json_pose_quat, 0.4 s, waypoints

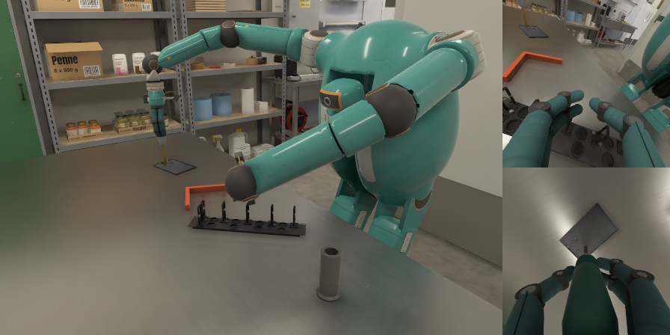R 491 -573 908, 0 3 -100, 39 92 2, 26, tips 0 -22 145, 12 22 146, -12 20 146. L 435 -11 863, -52 -71 -47, -85 47 23, 8, tips 0 13 146, 12 -11 147, -12 -12 146. Base. Camera 883 732 1259, -48 -80 -36, -85 52 -2
{"right": {"position": [0.491, -0.573, 0.908], "rotation": [0.002, -0.198, -0.980, -0.012], "gripper": 0.026, "thumb": [0.000, -0.022, 0.145], "index": [0.012, 0.022, 0.146], "middle": [-0.012, 0.020, 0.146]}, "left": {"position": [0.435, -0.011, 0.863], "rotation": [0.487, 0.484, -0.707, 0.170], "gripper": 0.008, "thumb": [0.000, 0.013, 0.146], "index": [0.012, -0.011, 0.147], "middle": [-0.012, -0.012, 0.146]}, "base": [0.000, 0.000, 0.000]}

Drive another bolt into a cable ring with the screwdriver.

{"right": {"position": [0.488, -0.563, 0.908], "rotation": [0.004, -0.093, -0.996, -0.012], "gripper": 0.012, "thumb": [0.000, 0.005, 0.133], "index": [0.012, -0.002, 0.135], "middle": [-0.012, 0.001, 0.139]}, "left": {"position": [0.435, -0.010, 0.862], "rotation": [0.487, 0.482, -0.709, 0.167], "gripper": 0.009, "thumb": [0.000, 0.013, 0.145], "index": [0.012, -0.012, 0.146], "middle": [-0.012, -0.013, 0.147]}, "base": [0.000, 0.001, 0.000]}
